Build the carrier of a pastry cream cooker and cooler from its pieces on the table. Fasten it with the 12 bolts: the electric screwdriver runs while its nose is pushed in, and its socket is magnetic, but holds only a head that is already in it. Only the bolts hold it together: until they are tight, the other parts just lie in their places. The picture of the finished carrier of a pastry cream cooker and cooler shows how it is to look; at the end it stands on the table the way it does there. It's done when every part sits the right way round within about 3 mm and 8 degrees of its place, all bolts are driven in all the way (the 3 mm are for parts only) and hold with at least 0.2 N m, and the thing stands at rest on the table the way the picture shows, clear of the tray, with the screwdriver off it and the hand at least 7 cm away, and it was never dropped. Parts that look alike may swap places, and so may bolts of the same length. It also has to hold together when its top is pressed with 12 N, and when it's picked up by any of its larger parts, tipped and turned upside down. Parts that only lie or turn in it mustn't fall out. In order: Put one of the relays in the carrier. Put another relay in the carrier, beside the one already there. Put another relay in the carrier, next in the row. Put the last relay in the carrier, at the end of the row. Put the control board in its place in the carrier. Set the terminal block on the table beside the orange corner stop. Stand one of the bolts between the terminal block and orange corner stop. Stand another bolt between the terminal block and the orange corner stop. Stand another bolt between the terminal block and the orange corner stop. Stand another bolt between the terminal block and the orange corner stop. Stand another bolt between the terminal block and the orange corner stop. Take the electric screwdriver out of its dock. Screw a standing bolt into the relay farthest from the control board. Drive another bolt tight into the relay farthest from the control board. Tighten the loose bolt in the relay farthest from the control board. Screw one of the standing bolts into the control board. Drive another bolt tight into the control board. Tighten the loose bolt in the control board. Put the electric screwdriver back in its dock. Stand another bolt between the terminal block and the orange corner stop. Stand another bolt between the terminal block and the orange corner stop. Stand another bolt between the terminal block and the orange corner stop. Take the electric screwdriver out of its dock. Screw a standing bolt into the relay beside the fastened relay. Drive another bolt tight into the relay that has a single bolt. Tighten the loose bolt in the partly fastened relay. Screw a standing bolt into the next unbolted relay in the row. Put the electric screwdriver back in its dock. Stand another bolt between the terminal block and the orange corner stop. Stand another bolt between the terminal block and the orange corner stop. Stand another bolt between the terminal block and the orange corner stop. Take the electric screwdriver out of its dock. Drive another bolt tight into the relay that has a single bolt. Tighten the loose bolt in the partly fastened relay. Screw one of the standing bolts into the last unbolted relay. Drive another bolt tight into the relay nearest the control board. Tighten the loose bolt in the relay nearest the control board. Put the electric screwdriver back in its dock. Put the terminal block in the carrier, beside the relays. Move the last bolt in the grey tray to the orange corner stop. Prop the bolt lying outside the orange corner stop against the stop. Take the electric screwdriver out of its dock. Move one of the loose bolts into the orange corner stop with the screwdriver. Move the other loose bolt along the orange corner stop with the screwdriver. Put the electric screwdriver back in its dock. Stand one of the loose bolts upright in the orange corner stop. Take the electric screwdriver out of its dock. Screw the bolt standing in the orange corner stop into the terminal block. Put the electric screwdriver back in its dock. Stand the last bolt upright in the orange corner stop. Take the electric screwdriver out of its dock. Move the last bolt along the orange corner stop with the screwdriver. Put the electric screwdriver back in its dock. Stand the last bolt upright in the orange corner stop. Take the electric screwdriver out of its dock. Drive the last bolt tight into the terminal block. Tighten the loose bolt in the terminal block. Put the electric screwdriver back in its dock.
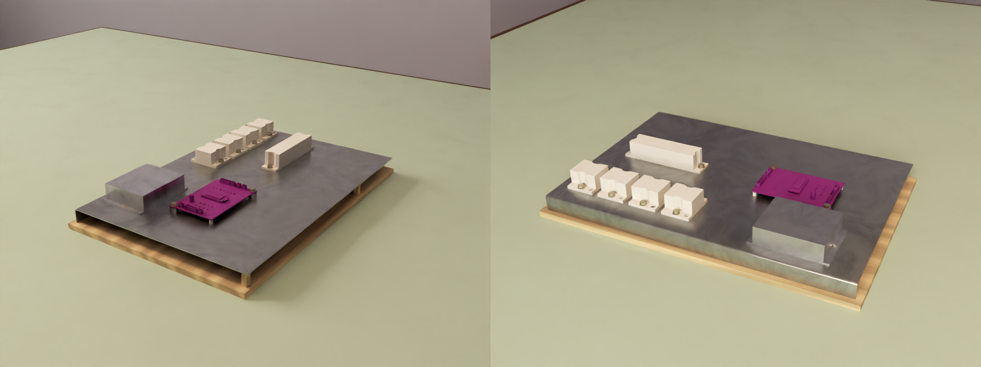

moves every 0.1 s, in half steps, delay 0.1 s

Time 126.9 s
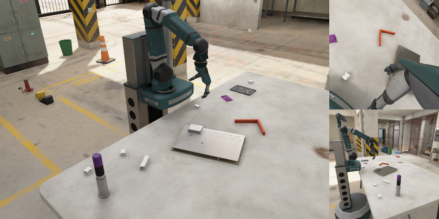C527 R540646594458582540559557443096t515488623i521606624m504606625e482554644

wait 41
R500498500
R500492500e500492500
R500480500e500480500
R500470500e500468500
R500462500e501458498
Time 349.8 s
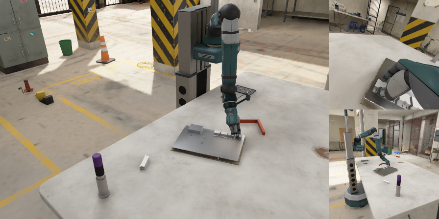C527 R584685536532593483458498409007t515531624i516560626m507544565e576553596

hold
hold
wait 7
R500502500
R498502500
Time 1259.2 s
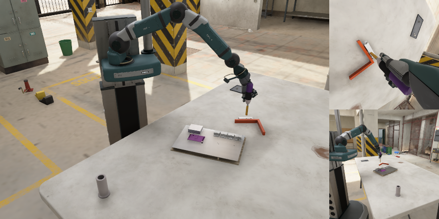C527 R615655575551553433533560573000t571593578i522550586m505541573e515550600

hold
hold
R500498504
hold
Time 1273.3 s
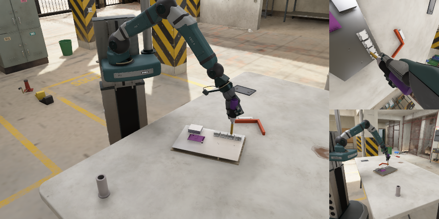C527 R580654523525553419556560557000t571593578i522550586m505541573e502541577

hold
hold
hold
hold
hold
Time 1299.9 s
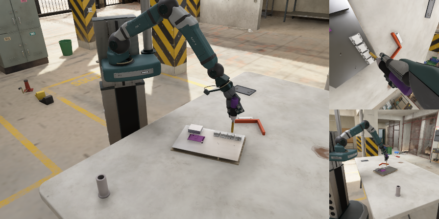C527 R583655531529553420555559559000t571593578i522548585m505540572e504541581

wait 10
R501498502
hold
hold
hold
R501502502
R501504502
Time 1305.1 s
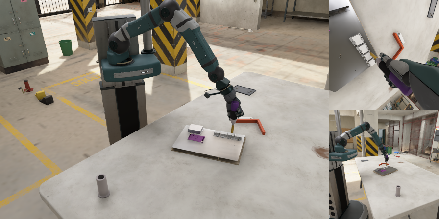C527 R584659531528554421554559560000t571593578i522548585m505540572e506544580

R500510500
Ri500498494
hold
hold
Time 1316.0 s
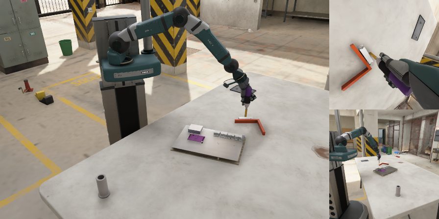C527 R616664581552554434533558574000t571593578i522547585m505540572e518555603

R500484504
R500478504
R498472501
R497468499
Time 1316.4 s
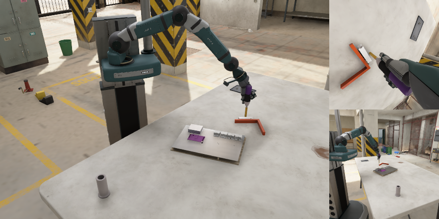C527 R616661582553554434532559574000t571593578i522547585m505540572e517553603

R497476499
R500488500
R501494502
hold
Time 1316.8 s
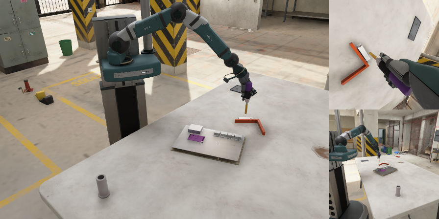C527 R616656581553553434532559574000t571593578i522547585m505540572e516550603

hold
hold
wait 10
R500498500
R510490493503502501500
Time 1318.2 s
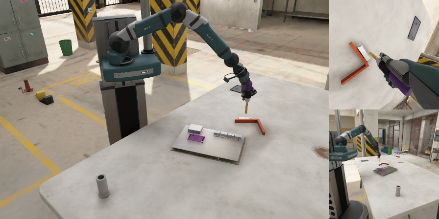C527 R616656581553553434533559574000t571593578i522547585m505540572e516550603

R522482482503504501500
R529478474
R531480473500502500500
R522492482500502500500
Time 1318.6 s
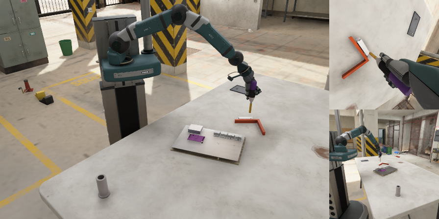C527 R621652577551554433534559573000t571593578i522547585m505540572e517552602

R512506492
R504508498
hold
hold
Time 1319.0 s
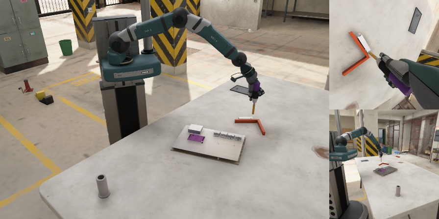C527 R624653574551554433535559573000t571593578i522547585m505540572e518556600

hold
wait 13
R496502502
R492508502
R492514502
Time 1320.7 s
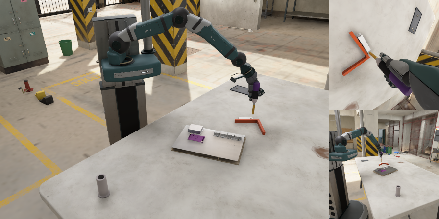C527 R623654574551553433535559573000t571593578i522547585m505540572e518556600

R492514502
R491514500
R493514499
R496512500503502501500
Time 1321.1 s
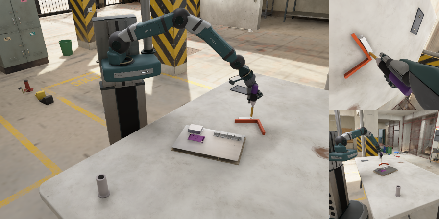C527 R622657574551553432535559573000t571593578i522547585m505540572e518557600

R498506501
R499504503
R499502503
R499502503
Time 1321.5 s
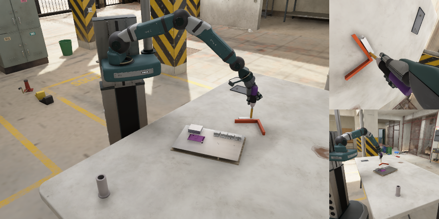C527 R621659574550554432535559573000t571593578i522547585m505540572e519558600

R498500501
R498500501
hold
hold
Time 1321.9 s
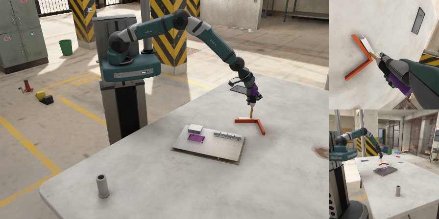C527 R621660574550554432535558573000t571593578i522547585m505540572e519558600

hold
hold
hold
hold
hold
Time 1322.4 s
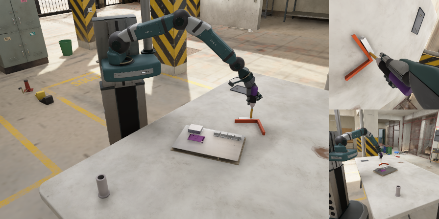C527 R621660574550554432535558573000t571593578i522547585m505540572e519558600

hold
hold
hold
hold
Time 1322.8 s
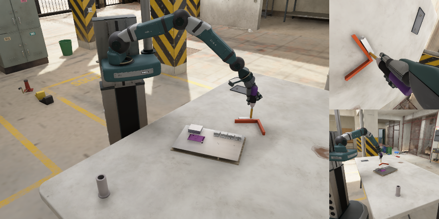C527 R621660574550554432535558573000t571593578i522547585m505540572e519558600

R497500499
R495500498
hold
R499500498
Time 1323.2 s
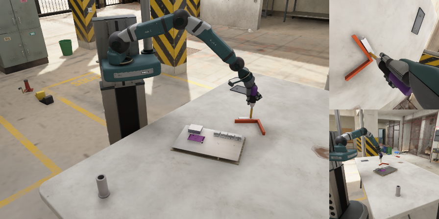C527 R621660574550554432536558573000t571593578i522547585m505540572e519558600

R503500496
R507500496
R508500498
R504502498
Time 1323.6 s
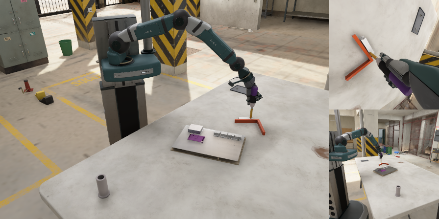C527 R621660574550554432535559573000t571593578i522547585m505540572e519558600

R497502499
R490500498
hold
hold
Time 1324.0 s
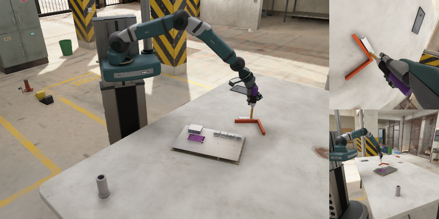C527 R621660574550554432535559573000t571593578i522547585m505540572e519558600

R501500497
R507500496
R507500496
hold
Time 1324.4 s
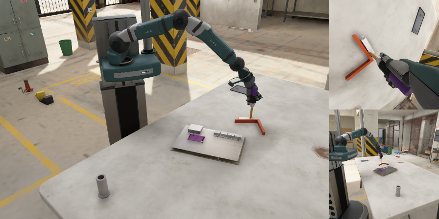C527 R622660573550554432535559573000t571593578i522547585m505540572e519559600

R496500497
R492500497
R492500497500500500500
hold
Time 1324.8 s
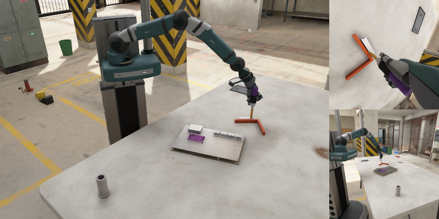C527 R621660573550554432536559573000t571593578i522547585m505540572e519558600

R503500496
R507500496
R507500496
R503500496
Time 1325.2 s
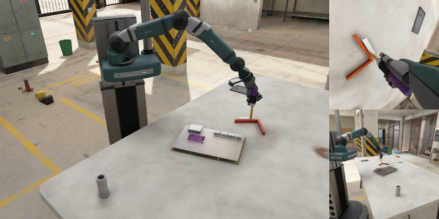C527 R621660573549554432535559573000t571593578i522547585m505540572e519559599

R496500497
R493500499
hold
R499500498
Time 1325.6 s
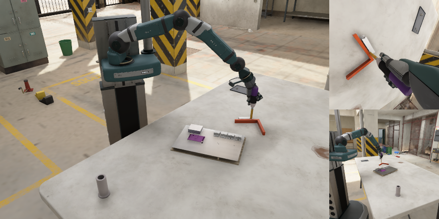C527 R621660573549554432536559573000t571593578i522547585m505540572e519558599

R501500497
R500500496
hold
hold
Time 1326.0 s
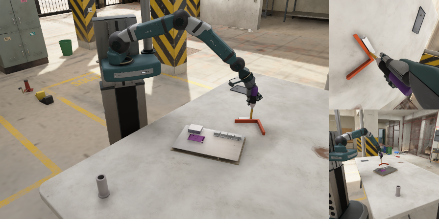C527 R621660572549554432536559573000t571593578i522547585m505540572e519558599

hold
hold
hold
hold
hold
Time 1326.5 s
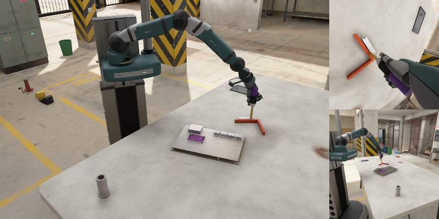C527 R621660572549554432536559573000t571593578i522547585m505540572e519558599

hold
hold
hold
hold
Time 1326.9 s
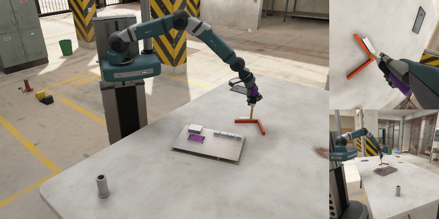C527 R621660572549554432536559573000t571593578i522547585m505540572e519558599

hold
hold
hold
hold
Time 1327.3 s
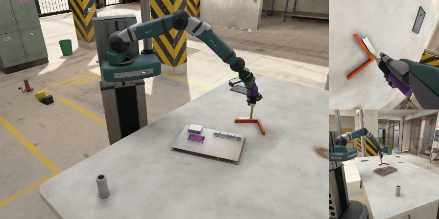C527 R621660572549554432536559573000t571593578i522547585m505540572e519558599

R499498498
R499496498
R499492498
R500488500
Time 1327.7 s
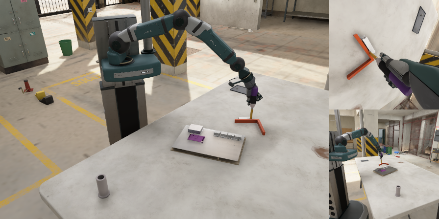C527 R621660572549554432536559573000t571593578i522547585m505540572e519558599

R499484503
R500484504
R501484506
R511482512500498500500
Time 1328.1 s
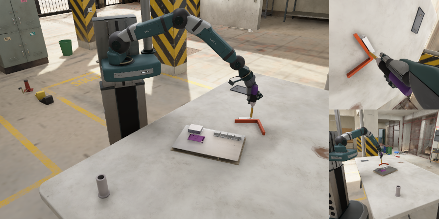C527 R621657572550554432536559573000t571593578i522547585m505540572e518556599

R518478518
R514482515500498500500
hold
hold
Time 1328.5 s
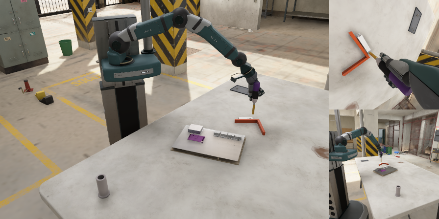C527 R624653575551554433535559573000t571593578i522547585m505540572e518556601

hold
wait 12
R499500503
R491506500
R486512498
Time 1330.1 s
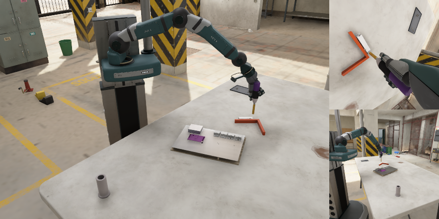C527 R624654575551553433535559573000t571593578i522547585m505540572e518556601

R486514498
R488514499503502501500
R491514500
R493514499
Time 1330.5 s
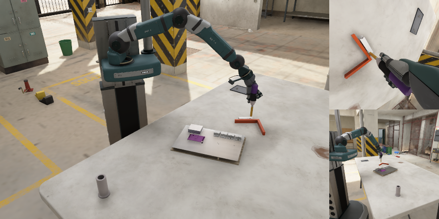C527 R621658574550554432535559573000t571593578i522547585m505540572e518556600

R496510500
R498506501
R498504501
hold
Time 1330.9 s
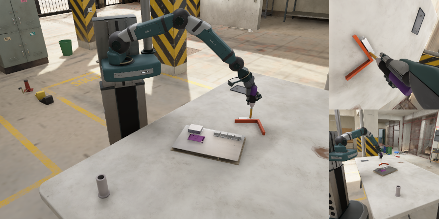C527 R621659574550554432535559573000t571593578i522547585m505540572e518557600

R498502501
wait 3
R498502501500500500500
hold
hold
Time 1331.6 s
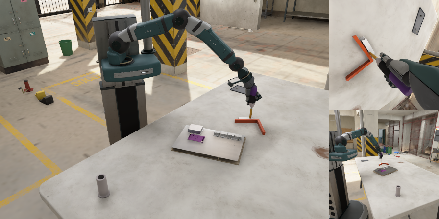C527 R620660574550554432536559573000t571593578i522547584m505540572e519557600

hold
hold
hold
hold
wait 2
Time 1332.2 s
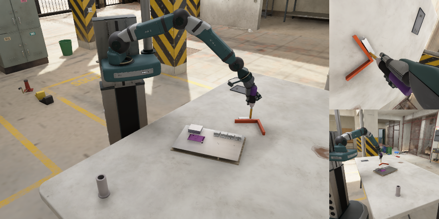C527 R620660574550554432536559573000t571593578i522547584m505540572e518557600

R497502499
R495502498
R494502496
hold
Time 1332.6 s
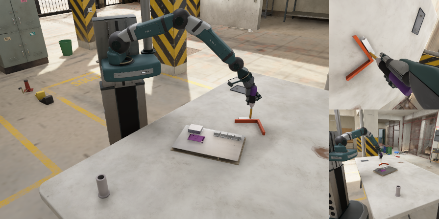C527 R620660574550554432536559573000t571593578i522547584m505540572e518557600

R499502498
R505500497
R507500496
hold
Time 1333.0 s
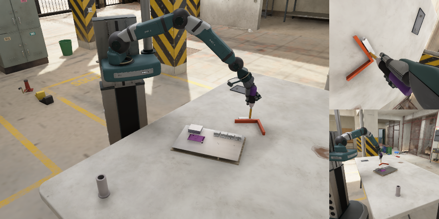C527 R620660574550554432536559573000t571593578i522547584m505540572e518557600

hold
R496500497
R492500497
hold
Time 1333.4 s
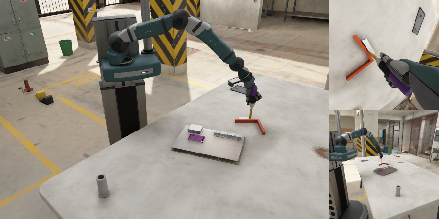C527 R620660573550554432535559573000t571593578i522547584m505540572e518557600

R499500498
R505500497
R507500496
R505498497
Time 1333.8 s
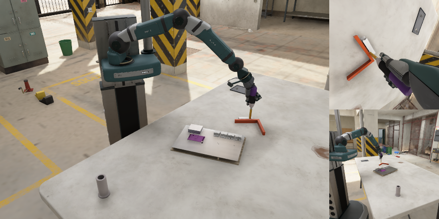C527 R620660573550554432536559573000t571593577i522547584m505540572e519558599

R501498497
R495500498
R492500497
R494500496500500500500
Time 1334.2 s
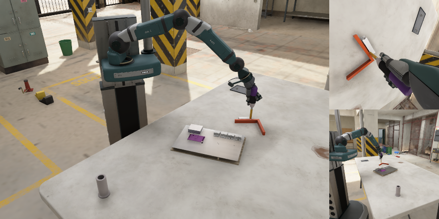C527 R620660573550554432536559573000t571593578i522547584m505540572e518557599

hold
R504500495
R507500496
hold
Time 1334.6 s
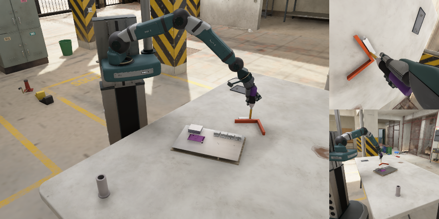C527 R620660573550554432536559573000t571593577i522547584m505540572e519558599

hold
R495498496
hold
hold
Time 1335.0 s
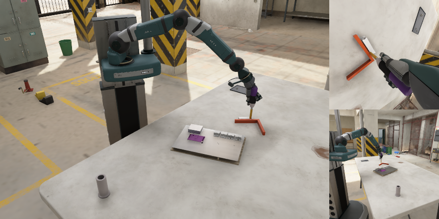C527 R620660573549554432536559573000t571593577i522547584m505540572e518558599

R500500496500500500500
R499500494
R499500494
R499500494
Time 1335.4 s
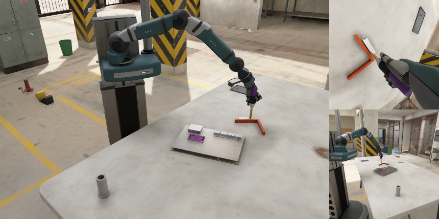C527 R620660572549554432536559573000t571593577i522547584m505540572e518558599

hold
hold
hold
hold
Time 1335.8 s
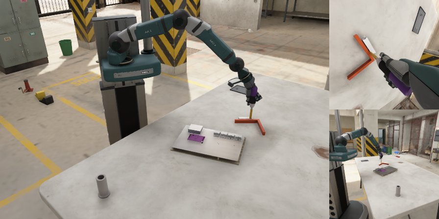C527 R620660572549554432536558573000t571593577i522547584m505540572e518558599

hold
hold
hold
hold
hold
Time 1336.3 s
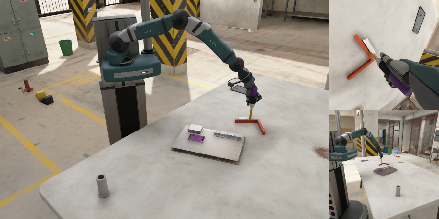C527 R620660572549554432536558573000t571593577i522547584m505540572e518558599

hold
hold
hold
R500500496
